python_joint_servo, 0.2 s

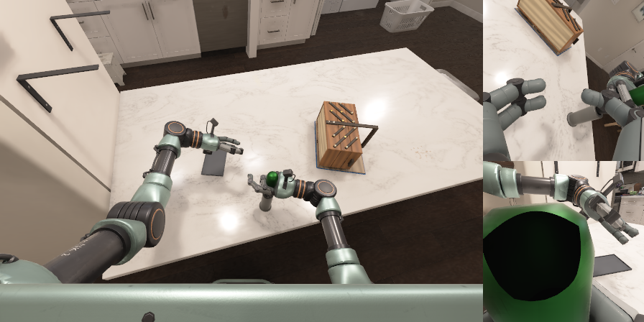R joints -1 2 82 93 -75 -9, 465 -24 180, 26 97 -2, 97 -26 -1, 0, tips 0 6 136, 12 -30 58, -12 -31 59. L joints 32 -2 52 67 -83 34, 590 2 174, 5 -93 -37, -77 -28 58, 40, tips 0 29 130, 12 -28 131, -12 -28 131. Torso joints 796. Base. Head 0 56. Camera 125 0 785, 56 0 -83, 0 -100 0
right.servo_j([-0.013, 0.031, 1.426, 1.628, -1.317, -0.150])
right.gripper.move(0.000)
right.move_thumb(0.000, 0.006, 0.136)
right.move_index(0.012, -0.030, 0.058)
right.move_middle(-0.012, -0.031, 0.059)
left.servo_j([0.556, -0.034, 0.900, 1.168, -1.454, 0.595])
left.gripper.move(0.040)
left.move_thumb(0.000, 0.029, 0.130)
left.move_index(0.012, -0.028, 0.131)
left.move_middle(-0.012, -0.028, 0.131)
torso.move(0.796)
base.move(0.000, 0.000, 0.000)
head.move(0.001, 0.977)

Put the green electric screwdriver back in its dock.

right.servo_j([-0.011, 0.030, 1.416, 1.621, -1.317, -0.155])
right.move_thumb(0.000, 0.013, 0.133)
right.move_index(0.008, 0.010, 0.021)
right.move_middle(-0.008, 0.011, 0.020)
left.servo_j([0.555, -0.034, 0.901, 1.168, -1.454, 0.595])
head.move(0.001, 0.979)
